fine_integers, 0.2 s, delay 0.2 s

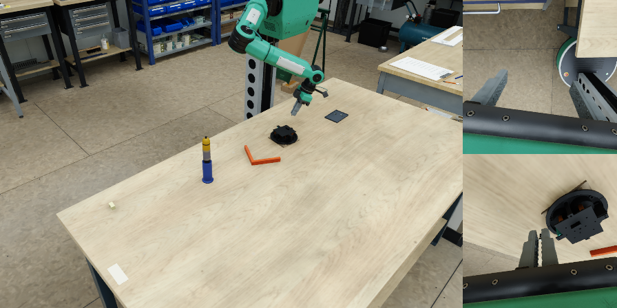R 474 -415 103, -23 -29 -93, 78 -63 0, 6. L 336 475 407, 0 0 -100, -19 -98 0, 92. Base. Camera 1376 -1686 960, -59 56 -59, 69 73 0
47351,-41509,10259,26492,12672,-5074,614,33637,47457,40692,31232,-3019,16,9239,0,0,0

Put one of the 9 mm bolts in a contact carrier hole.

47837,-41931,10193,26488,12691,-5072,13,33670,47462,40678,31232,-3019,-2,9239,1,-2,0
